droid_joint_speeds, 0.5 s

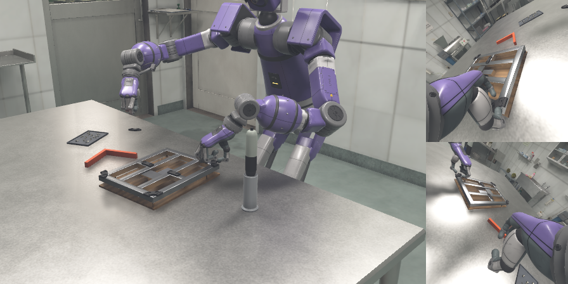R joints 67 67 -37 100 84 -60 -19, 522 -301 113, 0 1 -100, 76 65 0, 16, tips 17 25 107, 17 69 107, 7 43 74, -10 40 66. L joints 59 34 -32 102 48 -71 -4, 538 132 39, -1 -1 -100, -78 63 0, 16, tips 17 -25 107, 17 -69 108, 6 -43 74, -10 -40 66. Torso joints 386. Base. Camera 1525 1085 636, -67 -65 -35, -69 72 -1

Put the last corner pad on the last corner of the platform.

[0.00, 0.00, 0.00, 0.00, 0.00, 0.00, 0.00, 0.83, 0.000, 0.000, 0.000, 0.000, 0.000, 0.000, 0.000, 0.000, 0.000, 0.000, 0.000, 0.000, 0.17, 0.07, 0.17, 0.06, 0.35, -0.27, 0.06, 0.83, 0.000, 0.000, 0.000, 0.000, 0.000, 0.000, 0.000, 0.000, 0.000, 0.000, 0.000, 0.000, 0.000, 0.000, 0.000, 0.000]
